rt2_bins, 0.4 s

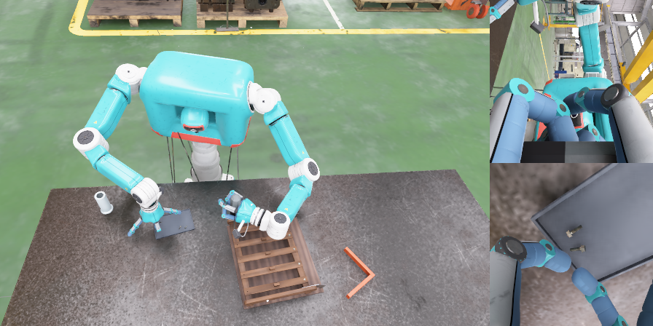R 500 -53 25, 1 0 -100, 76 65 0, 7, tips 0 -10 111, 96 0 109, 0 10 111, -96 0 109. L 458 186 200, -25 -97 2, 70 -17 69, 0, tips 0 0 114, 6 0 77, 0 -11 77, -8 0 77. Base. Camera 1047 340 1105, -65 -8 -76, -18 98 4

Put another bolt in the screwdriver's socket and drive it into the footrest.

0 128 128 128 128 128 128 241 128 128 128 128 128 128 128 128 128 128 128 128 127 127 127 128 128 128 254 128 128 128 128 128 128 128 128 128 128 128 128 128 128 128
